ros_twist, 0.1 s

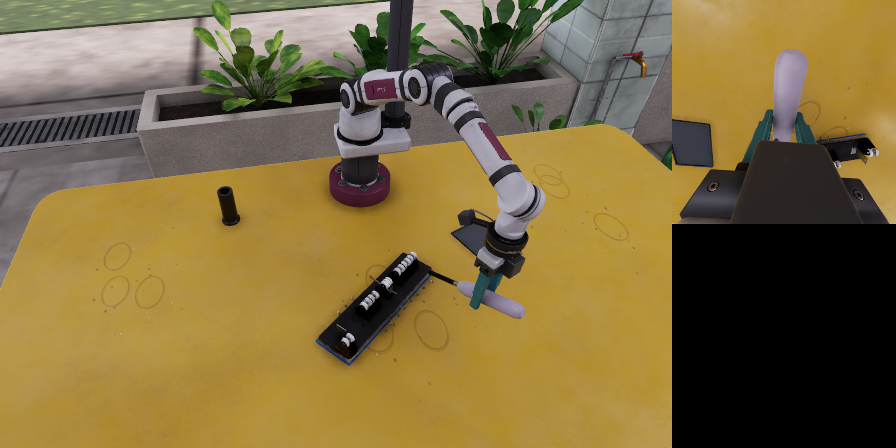R 515 131 109, 1 -8 -100, 46 -89 8, 30. Camera 1053 -237 860, -73 11 -68, 18 98 -2

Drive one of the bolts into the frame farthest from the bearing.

twist: {linear: {x: -0.086, y: 0.162, z: -0.073}, angular: {x: 0.25, y: 0.06, z: 0.62}}
gripper: {position: 0.000}
